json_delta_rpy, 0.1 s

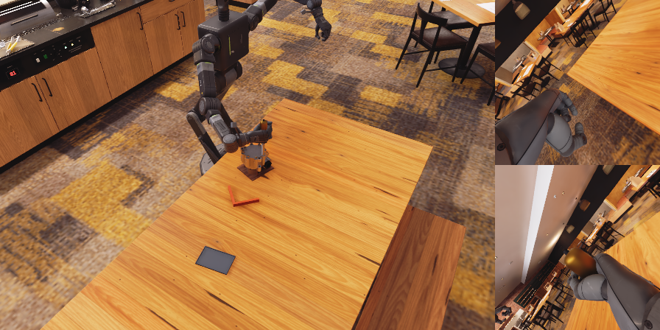R 531 -386 294, 0 100 8, 100 0 8, 0, tips 35 64 102, 20 38 68, 6 37 68, -10 33 63, -22 32 60. L 427 396 398, 0 0 -100, -94 34 0, 7, tips 18 -31 106, 18 -63 108, 6 -44 74, -10 -40 66, -21 -39 60. Base. Camera 1278 -1679 1383, -42 61 -67, 83 55 -2

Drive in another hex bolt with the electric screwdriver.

{}
